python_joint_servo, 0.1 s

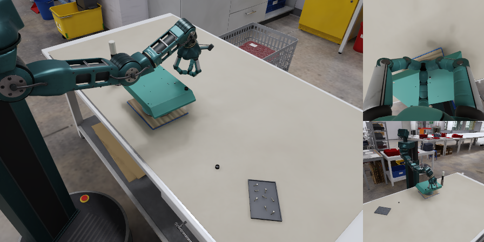R joints -61 67 46 22 -78 149, 356 583 156, -1 1 -100, 7 -100 -1, 11, tips 0 -15 135, 12 7 134, -11 6 134. Torso joints 546. Base. Camera 717 -390 813, -28 69 -67, 93 38 1
arm.servo_j([-1.065, 1.167, 0.796, 0.375, -1.357, 2.606])
arm.gripper.move(0.011)
arm.move_thumb(0.000, -0.015, 0.135)
arm.move_index(0.012, 0.007, 0.134)
arm.move_middle(-0.011, 0.006, 0.134)
torso.move(0.546)
base.move(0.000, 0.000, 0.000)

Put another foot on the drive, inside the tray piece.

arm.servo_j([-1.142, 1.149, 0.853, 0.378, -1.397, 2.612])
arm.gripper.move(0.000)
arm.move_thumb(0.000, -0.011, 0.133)
arm.move_index(0.005, 0.006, 0.129)
arm.move_middle(-0.004, 0.006, 0.130)
